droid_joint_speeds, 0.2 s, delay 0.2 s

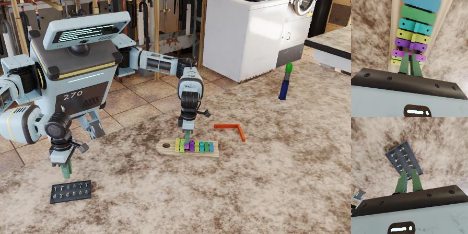R joints 125 48 -89 96 -88 92 0, 549 -269 113, 0 0 -100, 75 -66 0, 14. L joints 116 43 -86 86 85 -90 91, 584 271 52, -1 0 -100, 75 -66 0, 7. Torso joints 322. Base. Camera 1482 -535 915, -66 54 -53, 62 78 3

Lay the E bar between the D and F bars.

[0.00, 0.00, 0.00, 0.00, 0.00, 0.00, 0.00, 0.87, -0.04, -0.01, -0.02, 0.00, -0.07, 0.04, 0.01, 1.00, 0.000, 0.000, 0.000, 0.00]
